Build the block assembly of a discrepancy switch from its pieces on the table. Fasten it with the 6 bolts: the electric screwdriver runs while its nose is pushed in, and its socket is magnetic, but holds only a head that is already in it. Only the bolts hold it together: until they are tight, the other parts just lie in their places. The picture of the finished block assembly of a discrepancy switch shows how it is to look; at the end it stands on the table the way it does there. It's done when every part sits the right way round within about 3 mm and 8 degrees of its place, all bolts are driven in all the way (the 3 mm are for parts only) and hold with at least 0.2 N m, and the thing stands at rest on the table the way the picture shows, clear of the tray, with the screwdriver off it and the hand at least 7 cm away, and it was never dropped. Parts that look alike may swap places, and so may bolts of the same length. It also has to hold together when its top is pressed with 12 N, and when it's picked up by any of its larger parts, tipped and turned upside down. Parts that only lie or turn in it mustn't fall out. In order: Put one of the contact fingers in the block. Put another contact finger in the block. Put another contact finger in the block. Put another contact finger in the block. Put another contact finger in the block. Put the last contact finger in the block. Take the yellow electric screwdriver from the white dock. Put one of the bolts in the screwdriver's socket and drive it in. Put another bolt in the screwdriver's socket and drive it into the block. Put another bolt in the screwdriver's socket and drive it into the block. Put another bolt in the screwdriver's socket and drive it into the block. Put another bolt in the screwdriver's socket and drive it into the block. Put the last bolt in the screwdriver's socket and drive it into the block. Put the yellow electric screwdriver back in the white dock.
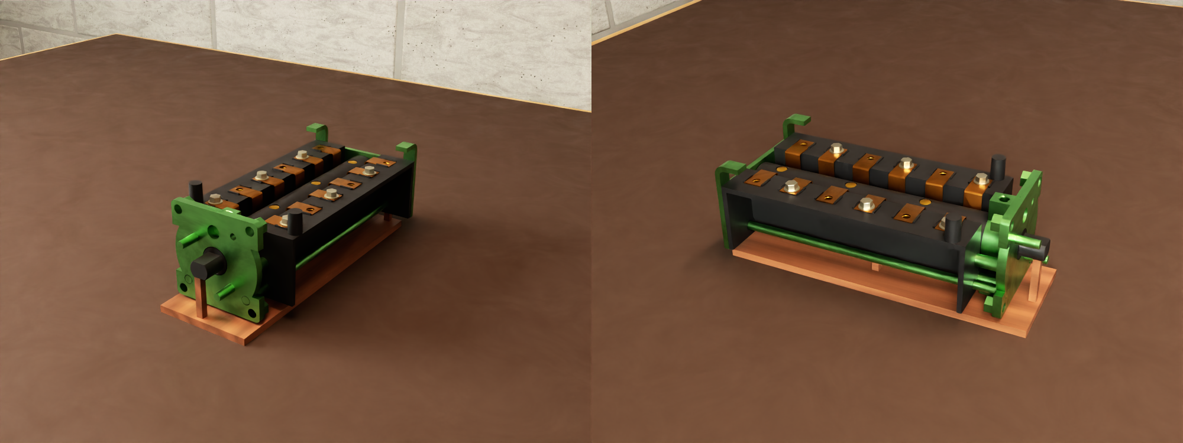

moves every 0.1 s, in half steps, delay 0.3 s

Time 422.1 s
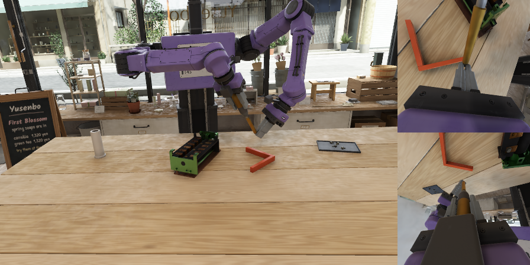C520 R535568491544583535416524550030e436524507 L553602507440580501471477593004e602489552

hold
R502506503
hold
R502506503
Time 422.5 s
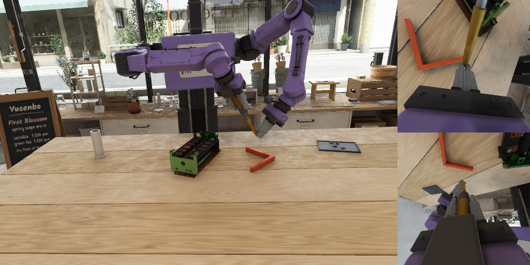C520 R535568491544583535416524550030e436524507 L554602507441580502471477593004e602489551

R502506503
hold
R504506505
hold
hold
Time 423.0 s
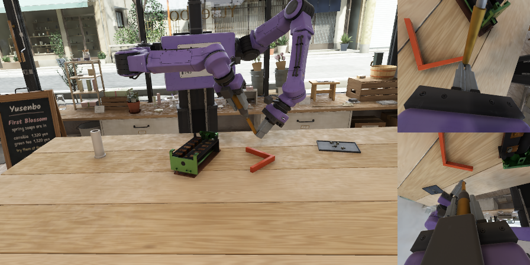C520 R535569491544583535416524550030e436524507 L554602507441581502471477593004e602489551

hold
R504506502
L499494498
R502504503
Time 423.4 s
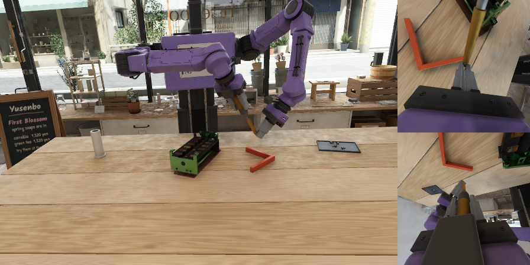C520 R536569491544583535416523549030e437524507 L554602507441581502471477593004e602489551

R502504503
hold
hold
R502504503
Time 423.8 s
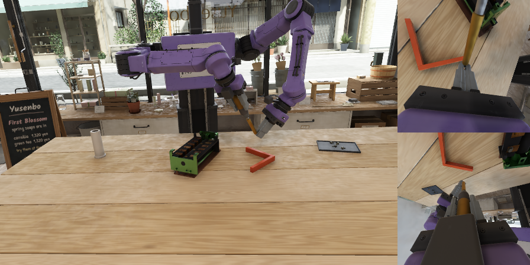C520 R536569492544583535416523549030e437525507 L554602507441580502471477593004e602489551

hold
hold
hold
R501502502
R500500500
R499498498
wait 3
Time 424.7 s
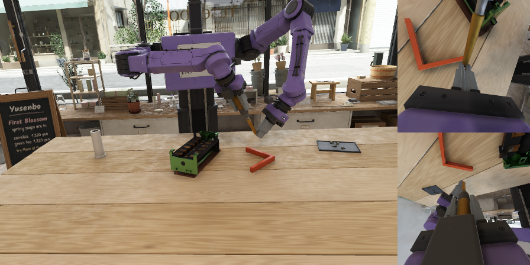C520 R536569492544583535416523549030e437524507 L554602507441580502471477593004e602489551

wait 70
L497498500498500501514
L497498500498500501508
hold
hold
